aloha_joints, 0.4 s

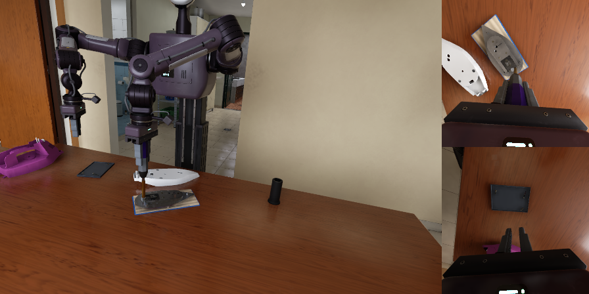R joints 111 67 -125 118 -72 0 -156, 402 -306 171, 1 0 -100, 91 41 0, 15. L joints 107 14 -126 83 -60 20 69, 534 80 174, 0 0 -100, 100 -1 0, 29. Torso joints 764. Base. Camera 1191 495 493, -92 -22 -32, -26 96 8
[1.871, 0.246, -2.193, 1.457, -1.051, 0.344, 1.199, 0.26, 1.938, 1.166, -2.179, 2.051, -1.264, -0.003, -2.725, 0.14, 0.764, 0.000, 0.000, 0.000]

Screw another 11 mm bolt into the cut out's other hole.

[1.860, 0.242, -2.195, 1.452, -1.046, 0.337, 1.199, 0.00, 1.938, 1.166, -2.180, 2.051, -1.264, -0.004, -2.725, 0.14, 0.764, 0.000, 0.000, 0.000]
